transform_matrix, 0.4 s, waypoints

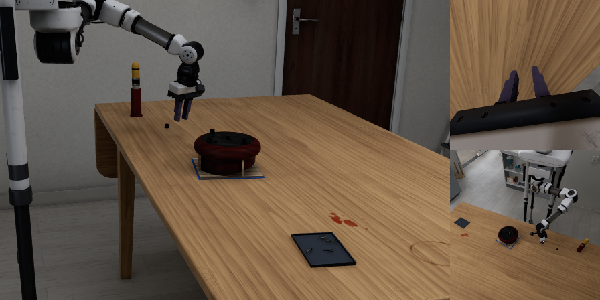R 648 213 837, -9 19 -98, -89 -46 -1, 26. Base. Camera 101 -1758 1347, 32 90 -29, 94 -33 3
matrix: 0.454 -0.887 -0.091 0.648 -0.867 -0.463 0.185 0.213 -0.206 -0.005 -0.978 0.837; gripper: 0.026
base: 0.000 0.000 0.000

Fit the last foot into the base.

matrix: 0.462 -0.887 0.001 0.637 -0.887 -0.462 0.018 0.356 -0.015 -0.009 -1.000 0.808
